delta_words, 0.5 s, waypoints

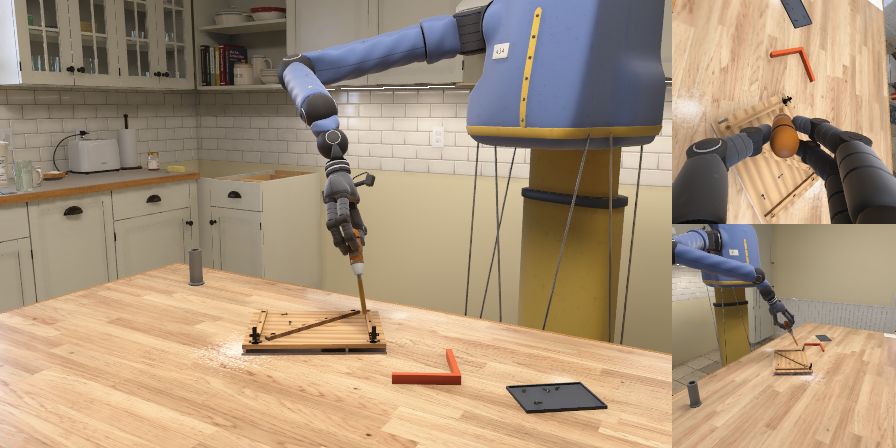R 37 311 1359, 17 85 -49, -46 -37 -81, 18, tips 0 -25 175, 15 19 177, -15 12 176. Base. Camera 523, 0 19 98, 100 0 0

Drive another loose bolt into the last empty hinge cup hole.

R right 12 up 22 near 49 tipaway 8 ccw 32 tipleft 16 close 15t500520492i500479491m500492497 B500500500
